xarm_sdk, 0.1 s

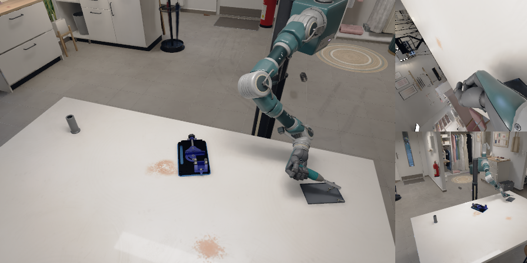R 375 -533 139, 65 -68 34, -9 -51 -86, 0, tips 35 65 102, 20 40 65, 5 36 69, -9 30 66, -21 29 65. Base. Camera 549 -1209 886, -55 51 -66, 68 73 0
arm.set_servo_cartesian([374.5, -532.9, 139.0, -68.6, -23.2, -144.8])
arm.set_gripper_position(0)
arm.move_thumb(34.9, 64.8, 101.7)
arm.move_index(20.3, 40.4, 65.2)
arm.move_middle(5.4, 36.3, 68.7)
arm.move_ring(-9.0, 30.2, 66.0)
arm.move_little(-20.6, 28.9, 64.9)
base.move(0.0, 0.0, 0.0)

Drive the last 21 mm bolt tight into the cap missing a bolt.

arm.set_servo_cartesian([375.5, -535.3, 134.1, -69.0, -22.8, -144.7])
arm.move_thumb(34.7, 65.1, 101.4)
arm.move_index(19.5, 46.4, 57.2)
arm.move_middle(5.2, 43.1, 55.8)
arm.move_ring(-10.7, 43.2, 53.0)
arm.move_little(-21.5, 39.0, 47.6)
base.move(0.1, 0.1, 0.0)
